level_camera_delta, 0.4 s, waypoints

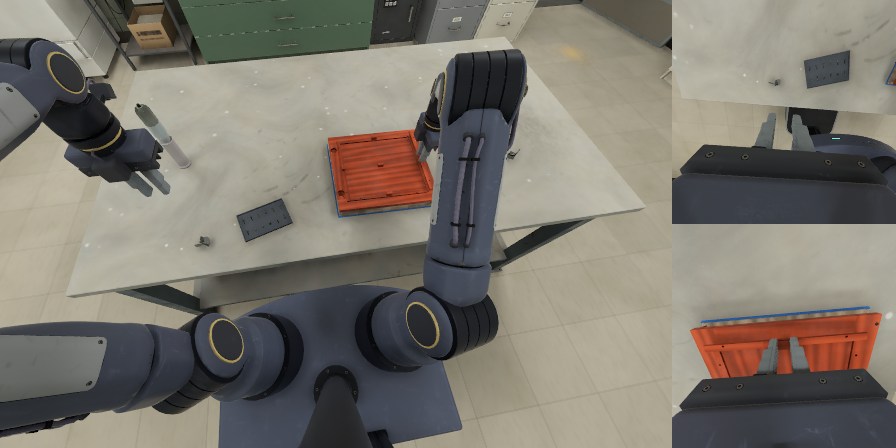R 272 622 564, 0 100 0, 13 0 -99, 17. L -350 408 286, 0 100 -1, 99 0 15, 23. Base. Camera 689, 0 89 46, 100 0 0

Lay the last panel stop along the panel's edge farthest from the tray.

R496511498499500500483 L500500500500500500500 B500500500
